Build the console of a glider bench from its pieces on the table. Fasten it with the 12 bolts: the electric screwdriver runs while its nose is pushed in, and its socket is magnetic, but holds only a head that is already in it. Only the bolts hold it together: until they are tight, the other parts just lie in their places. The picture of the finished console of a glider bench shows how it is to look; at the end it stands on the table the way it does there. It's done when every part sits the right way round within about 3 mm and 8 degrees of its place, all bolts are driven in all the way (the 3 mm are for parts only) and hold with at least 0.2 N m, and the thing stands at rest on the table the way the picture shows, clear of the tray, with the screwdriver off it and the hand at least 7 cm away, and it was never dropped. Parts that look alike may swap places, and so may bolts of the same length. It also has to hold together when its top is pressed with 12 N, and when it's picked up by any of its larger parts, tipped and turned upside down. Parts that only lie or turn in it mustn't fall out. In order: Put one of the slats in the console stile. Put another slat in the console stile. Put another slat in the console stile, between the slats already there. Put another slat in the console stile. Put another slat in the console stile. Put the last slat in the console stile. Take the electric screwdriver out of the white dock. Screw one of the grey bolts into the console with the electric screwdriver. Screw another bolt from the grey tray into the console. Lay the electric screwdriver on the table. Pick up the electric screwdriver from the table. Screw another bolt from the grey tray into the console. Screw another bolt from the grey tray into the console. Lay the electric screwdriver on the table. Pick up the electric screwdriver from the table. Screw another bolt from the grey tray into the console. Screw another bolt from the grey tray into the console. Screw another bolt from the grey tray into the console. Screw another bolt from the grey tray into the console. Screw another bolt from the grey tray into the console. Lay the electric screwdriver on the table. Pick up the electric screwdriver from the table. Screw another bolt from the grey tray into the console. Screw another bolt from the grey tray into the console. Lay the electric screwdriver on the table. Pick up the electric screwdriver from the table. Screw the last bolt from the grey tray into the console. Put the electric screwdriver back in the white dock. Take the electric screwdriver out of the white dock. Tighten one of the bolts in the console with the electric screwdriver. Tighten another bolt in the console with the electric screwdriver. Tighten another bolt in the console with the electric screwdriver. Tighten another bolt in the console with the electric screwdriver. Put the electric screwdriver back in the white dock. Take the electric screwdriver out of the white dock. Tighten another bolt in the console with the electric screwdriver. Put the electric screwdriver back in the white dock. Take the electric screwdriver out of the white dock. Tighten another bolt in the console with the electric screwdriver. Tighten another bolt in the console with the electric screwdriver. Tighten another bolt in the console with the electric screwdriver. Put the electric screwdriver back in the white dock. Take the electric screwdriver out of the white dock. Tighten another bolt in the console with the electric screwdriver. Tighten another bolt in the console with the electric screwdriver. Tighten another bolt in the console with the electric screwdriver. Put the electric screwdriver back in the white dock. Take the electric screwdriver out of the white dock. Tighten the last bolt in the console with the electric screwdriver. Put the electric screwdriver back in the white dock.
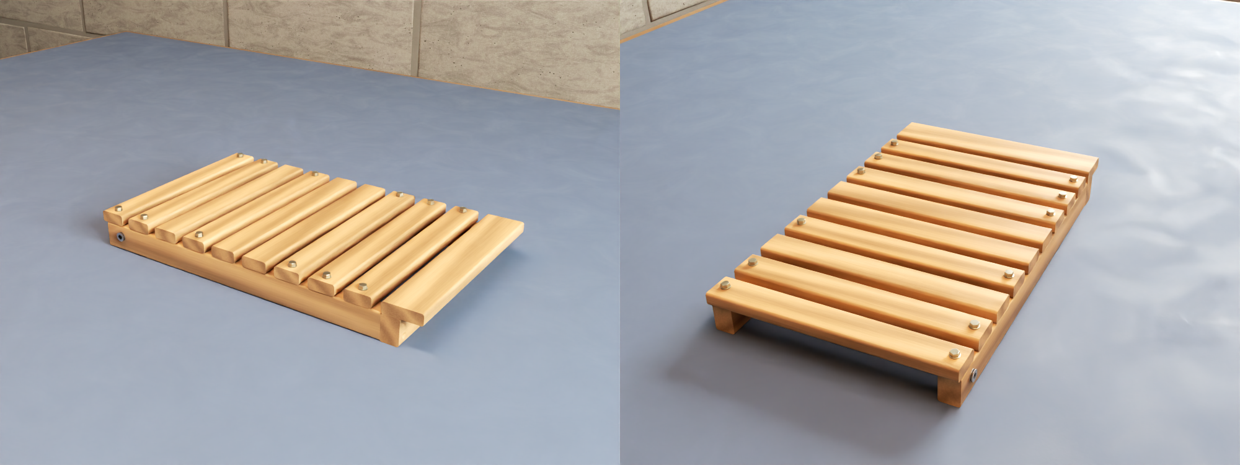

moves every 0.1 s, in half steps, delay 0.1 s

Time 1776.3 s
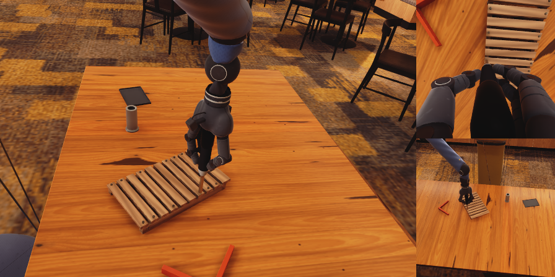C536 R514639420497600499435498576016t500482675i515523677m485516676e483494336

hold
R495524498
hold
hold
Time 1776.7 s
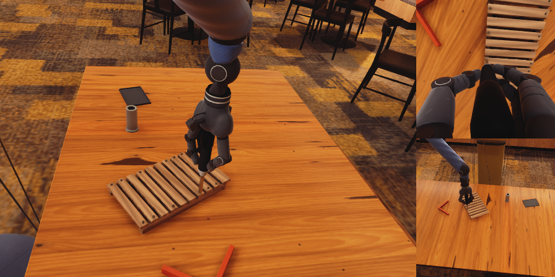C536 R514639420497600500435498576016t500482675i515523677m485516676e483494336

hold
R494524501
hold
R495524498
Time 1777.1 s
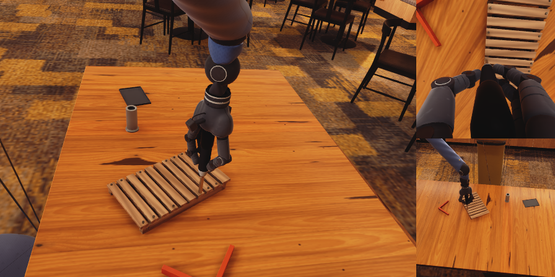C536 R514639420497600499435498576016t500481675i515523677m485516676e483495336

R495524498
hold
hold
R495524498
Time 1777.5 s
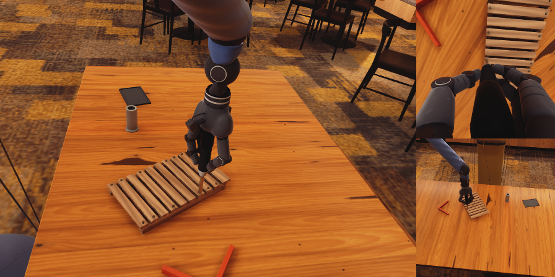C536 R514639420497600499435498576016t500482675i515523677m485516676e483495336

hold
R495526498
hold
hold
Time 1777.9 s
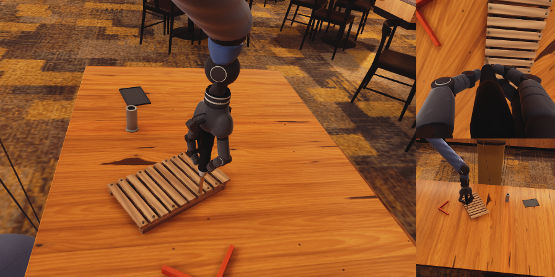C536 R514639420497600500435498576016t500482674i515523677m485516676e483495335

R493524499
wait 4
R496526500
hold
R495524498
hold
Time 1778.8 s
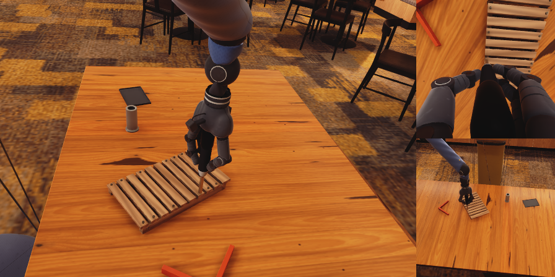C536 R515639420497600499435498576015t500482674i515523677m485516676e483495336

hold
hold
R493526499
hold
